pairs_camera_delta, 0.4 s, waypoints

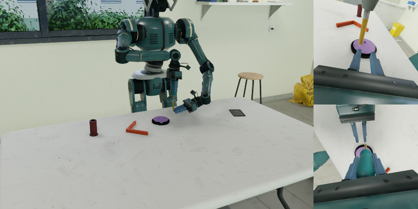R 103 -90 1782, -1 94 34, 40 31 -86, 33. L 120 39 1854, -92 37 -14, -27 -33 90, 24. Base. Camera 1491, 1 -94 -34

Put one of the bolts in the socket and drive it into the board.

R: position x=-48 y=+39 z=-27 rotation rx=+0.1 ry=-14.9 rz=-4.9 grip=-18 | L: position x=-54 y=+14 z=-7 rotation rx=+2.4 ry=+3.3 rz=-8.7 | base forward=+0 left=+0 turn_left=+0.0
